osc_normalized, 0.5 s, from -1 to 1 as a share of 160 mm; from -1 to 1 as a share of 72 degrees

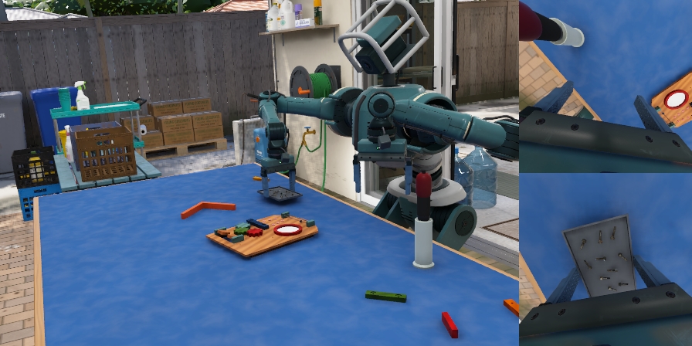R 356 -189 32, 1 0 -100, 99 12 1, 96. L 330 376 162, 0 0 -100, 70 -71 0, 110. Base. Camera 1078 1418 520, -37 -90 -23, -92 39 -7

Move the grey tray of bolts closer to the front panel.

[-0.001, -0.002, -0.063, 0.000, 0.000, 0.000, -0.45, 0.000, 0.000, 0.000, 0.000, 0.000, 0.000, -1.00, 0.000, 0.000, 0.000]
